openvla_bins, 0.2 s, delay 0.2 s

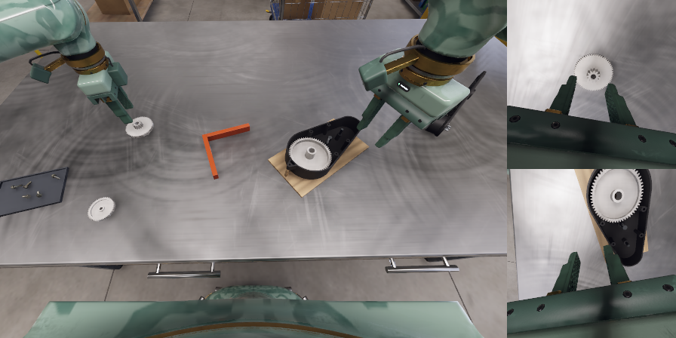R 223 -69 365, 0 49 87, -50 -75 43, 36. L -321 -146 500, 1 51 86, -28 -83 49, 44. Base. Head 0 60. Camera 1192, 0 -50 -87

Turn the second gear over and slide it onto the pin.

145 132 126 129 142 149 84 128 128 129 128 128 128 102 128 128 128 128 128
